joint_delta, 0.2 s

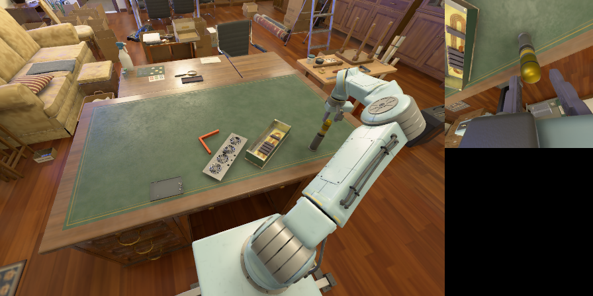R joints 71 60 49 63 -68 87 -35, 483 -496 973, -1 1 -100, -29 -96 -1, 44. Torso joints 543. Base. Camera 13 161 1526, 62 -20 -76, -30 -95 0

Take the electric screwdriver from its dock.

R500520492517501461527500 B500500500
